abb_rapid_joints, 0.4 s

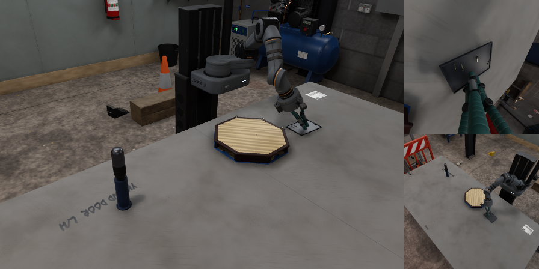R joints -66 96 47 94 36 56 72, 577 81 23, 34 48 -81, -47 83 30, 5. Torso joints 632. Base. Camera 1182 -1118 715, -63 58 -52, 66 75 4
MoveAbsJ [-65.9,96.1,46.6,94.3,36.5,56.5,72.3], vmax, fine, tool0;
g_MoveTo 4.9;
Set_torso [632.0];
Set_base [0.0,0.0,0.0];

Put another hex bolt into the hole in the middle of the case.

g_MoveTo 11.0;
